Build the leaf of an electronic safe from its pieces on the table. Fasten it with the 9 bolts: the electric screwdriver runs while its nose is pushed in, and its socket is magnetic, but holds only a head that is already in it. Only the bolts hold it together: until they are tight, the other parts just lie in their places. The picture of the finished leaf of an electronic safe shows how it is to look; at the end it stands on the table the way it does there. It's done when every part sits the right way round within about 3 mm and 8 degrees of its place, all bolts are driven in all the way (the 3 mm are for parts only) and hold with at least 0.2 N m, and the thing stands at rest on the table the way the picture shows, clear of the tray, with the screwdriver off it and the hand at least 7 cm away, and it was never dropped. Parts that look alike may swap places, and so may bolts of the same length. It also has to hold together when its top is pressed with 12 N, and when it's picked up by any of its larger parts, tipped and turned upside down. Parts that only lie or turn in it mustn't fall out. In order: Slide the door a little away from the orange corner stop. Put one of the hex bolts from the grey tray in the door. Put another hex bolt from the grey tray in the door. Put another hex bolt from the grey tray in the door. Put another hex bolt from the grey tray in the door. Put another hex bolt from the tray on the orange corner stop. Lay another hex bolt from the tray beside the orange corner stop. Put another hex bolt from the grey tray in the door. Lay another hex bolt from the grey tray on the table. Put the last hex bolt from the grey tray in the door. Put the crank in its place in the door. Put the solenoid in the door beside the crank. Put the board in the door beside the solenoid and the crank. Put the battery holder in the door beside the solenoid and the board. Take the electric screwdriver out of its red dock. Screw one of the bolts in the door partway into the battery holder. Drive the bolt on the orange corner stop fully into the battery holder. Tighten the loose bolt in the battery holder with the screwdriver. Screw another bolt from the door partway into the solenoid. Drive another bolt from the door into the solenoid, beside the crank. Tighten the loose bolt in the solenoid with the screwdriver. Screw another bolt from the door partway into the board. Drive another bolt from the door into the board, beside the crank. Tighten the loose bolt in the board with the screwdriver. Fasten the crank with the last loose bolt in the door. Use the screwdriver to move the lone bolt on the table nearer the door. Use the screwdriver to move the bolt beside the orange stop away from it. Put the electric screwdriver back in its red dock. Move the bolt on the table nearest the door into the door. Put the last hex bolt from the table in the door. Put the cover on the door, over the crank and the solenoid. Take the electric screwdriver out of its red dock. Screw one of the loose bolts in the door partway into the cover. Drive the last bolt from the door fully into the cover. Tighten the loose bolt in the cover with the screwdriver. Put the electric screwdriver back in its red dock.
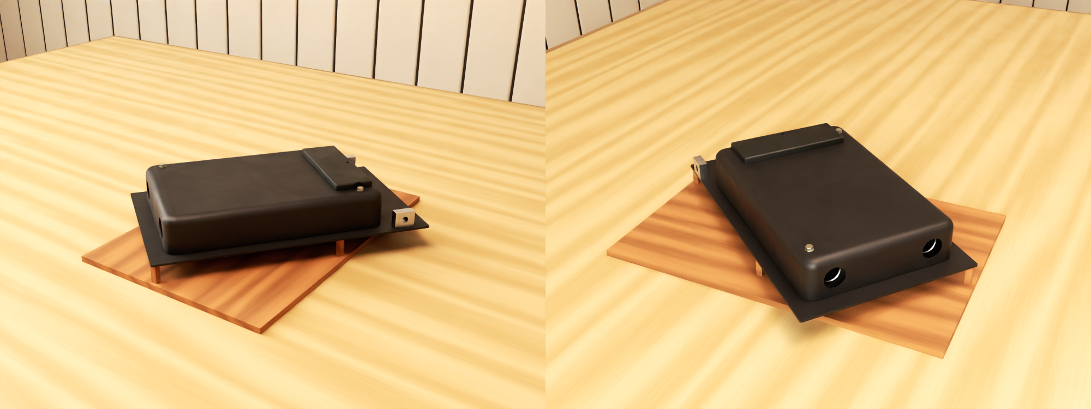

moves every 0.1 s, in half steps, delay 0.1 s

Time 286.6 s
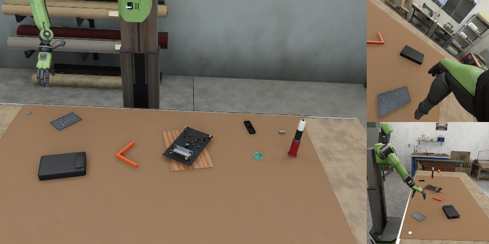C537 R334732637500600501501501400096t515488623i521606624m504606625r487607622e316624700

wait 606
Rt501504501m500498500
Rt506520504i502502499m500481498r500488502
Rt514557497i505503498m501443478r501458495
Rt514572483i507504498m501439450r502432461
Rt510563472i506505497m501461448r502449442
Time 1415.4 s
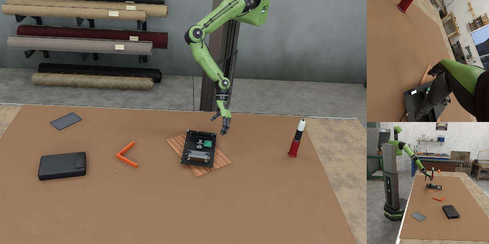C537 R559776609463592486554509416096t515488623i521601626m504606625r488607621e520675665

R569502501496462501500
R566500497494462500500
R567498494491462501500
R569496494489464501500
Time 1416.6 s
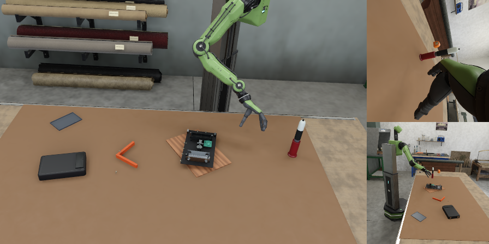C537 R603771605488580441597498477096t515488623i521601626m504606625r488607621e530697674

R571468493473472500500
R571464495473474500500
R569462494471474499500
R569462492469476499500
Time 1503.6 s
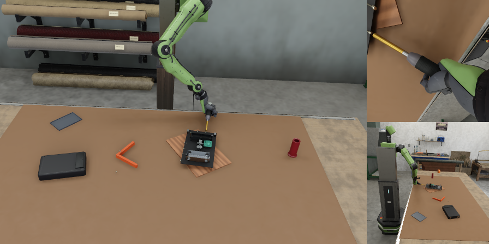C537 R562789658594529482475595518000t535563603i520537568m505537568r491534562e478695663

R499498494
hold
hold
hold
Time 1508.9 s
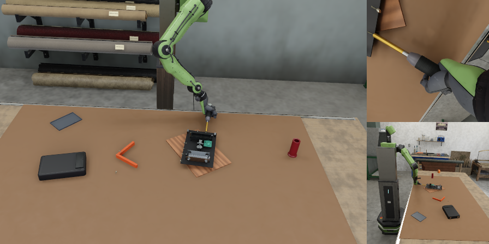C537 R562790656594528482475595518000t535563603i520537569m506537568r491534562e479695663

hold
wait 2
Ri502507489
hold
hold
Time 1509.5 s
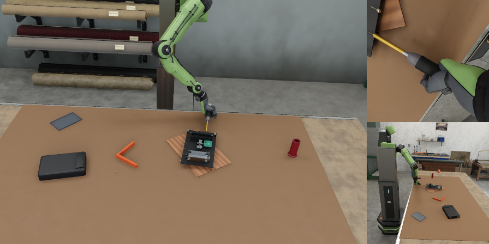C537 R562790656594528482475595518000t535563603i520537569m506537568r491534561e479695663

hold
hold
Ri501507489
Rr498510493
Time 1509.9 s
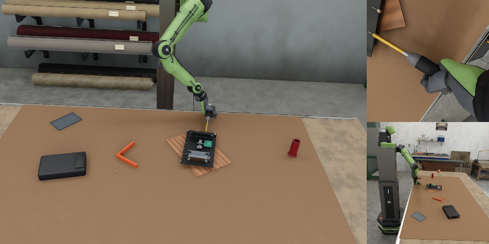C537 R562790656594528482475595518000t535563603i520537569m506537567r491534561e479695663

hold
Rm500508490
hold
hold
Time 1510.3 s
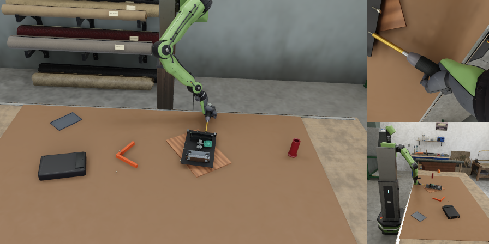C537 R562790656594528482475595518000t535563603i520537569m505537568r490534562e479695663

Rr500509492
hold
hold
R498496500502500500500
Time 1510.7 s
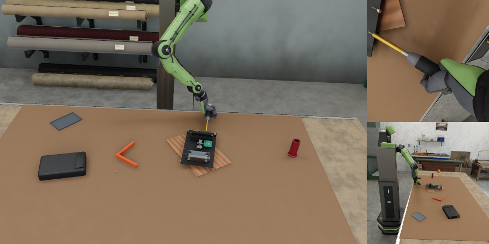C537 R562790656594528482475595518000t535563603i520537569m505537568r491534562e479695663

hold
Rm500508489
hold
R498496502
R497496504
R497496506
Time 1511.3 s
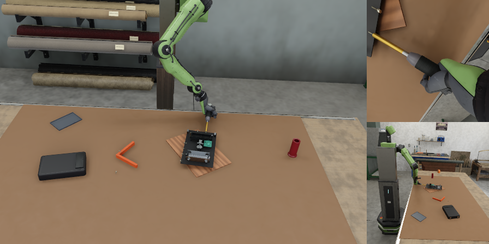C537 R562790656594528482475595518000t535563603i520537569m505537567r491534561e479695662

R497496506i501507489
R499494504
R499494504
R502492502
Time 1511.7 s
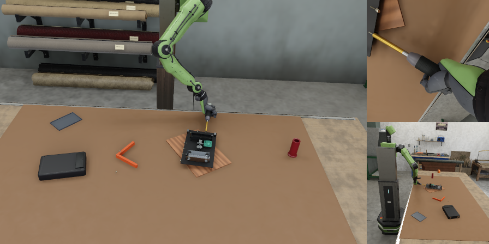C537 R562789656594528482475595519000t535563603i520537569m505537567r491534561e478695663

R504490501r499510493
hold
hold
hold
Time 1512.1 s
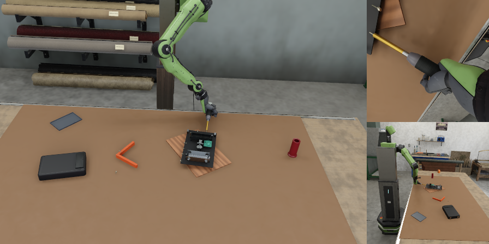C537 R563788657594529482475595519000t535563603i520537569m505537568r490534562e479694662

hold
hold
R498498502500500502500
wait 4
R500498500
hold
hold
hold
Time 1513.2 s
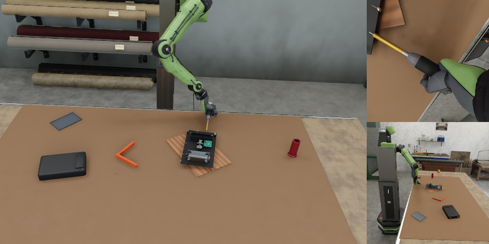C537 R562788657594529482475595519000t535563603i520537569m505537568r490534562e479694662

hold
hold
hold
hold
hold
hold
Rr500510492
Rm501508489
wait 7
Rr499510492
hold
Rm500508490
hold
hold
R498488500
R499466496503498507500
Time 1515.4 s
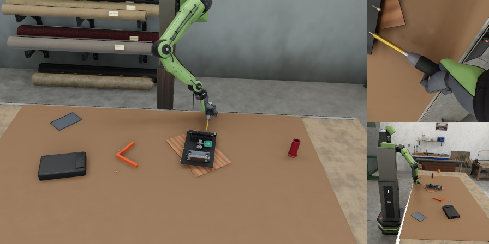C537 R562788657594529482475595519000t535563603i520537569m506537568r491534561e479694662

R509446495507500509500
R532438501511506506500r498510493
R557444510514514498500
R575462511516522489500
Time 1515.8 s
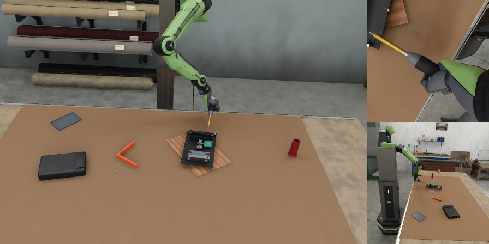C537 R567778656593533482472593525000t535563603i520537569m506537568r490534562e482685652

R582478508515526482500m500508489
R582484508518526479500
R579482511518524479500
R581480514520524479500r500510492
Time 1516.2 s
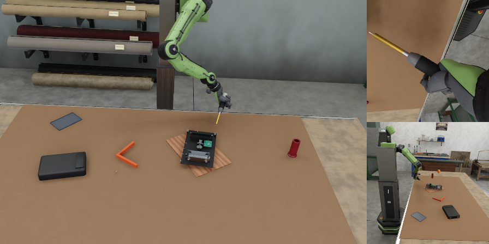C537 R583773658592523469491591540000t535563603i520537569m505537568r490534562e487691653

R583476514520522479500
R583472514522522479500
R583470516522520479500
R582468520524520480500
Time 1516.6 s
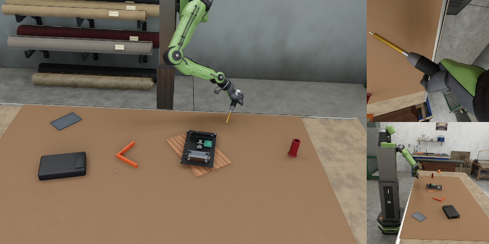C537 R601768660589515456512584553000t535563603i520537569m505537568r491534561e493702659

R581466524524518480500
R581462524526518480500
R581460524526516480500
R581456526528516478500
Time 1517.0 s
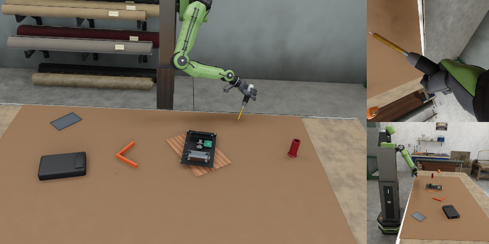C537 R618761664584509447533570564000t535563603i520537569m505537567r491534561e502712666

R581454528528514478500
R581450528528514480500
R578446529530512481500
R576440531530510479500
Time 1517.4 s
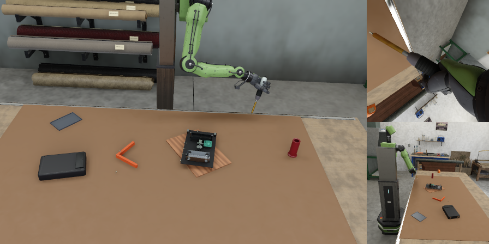C537 R638750670579508439551547572000t535563603i520537569m505537567r491534561e517721676

R571438534530508479500
R569436536530508481500
R567434538530506481500
R563432535528504480500
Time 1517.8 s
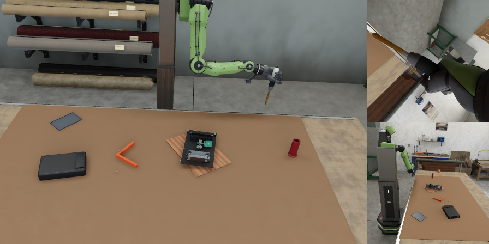C537 R652739676577509437560526576000t535563603i520537569m505537567r491534561e527724682

R557434532525504484500
R548442528522502488500
R533456522518502491500
R514478513509500495500
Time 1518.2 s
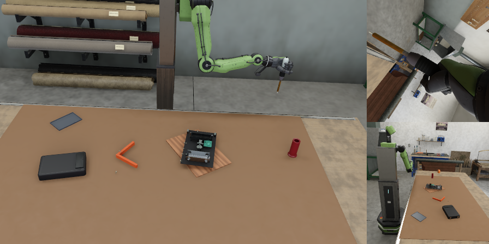C537 R664726682576511436563505577000t535563603i520537569m505537567r491534561e539725688

hold
hold
hold
R497500504502500500500
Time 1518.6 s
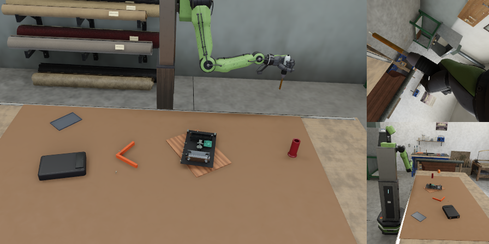C537 R665725683577511437564503577000t535563603i520537569m505537567r491534561e541725689

Rr499510493 B500500498
R495500495 B500500492
R489498480 B500500482
R484498463502502502500 B500500472
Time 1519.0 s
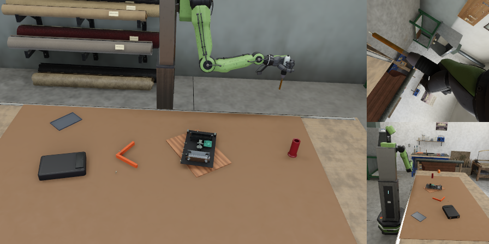C537 R664725680576512436565502576000t535563603i520537569m505537567r491534562e541725688

R479496452501502504500 B500500462
R476498451501502504500 B500500453
R474498453501502506500 B500500443
R476496459504504506500 B500500436
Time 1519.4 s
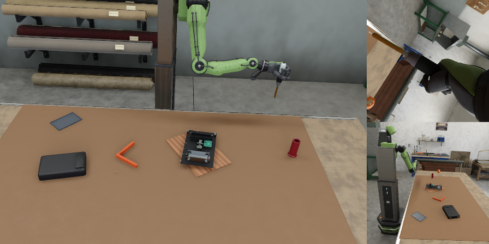C537 R650725653566514426574503567000t535563603i520537569m505537567r491534562e530723677

R477494464 B500500430
R479496469502504504500 B500500425
R480496474502504506500 B500500420
R481496480 B500500418
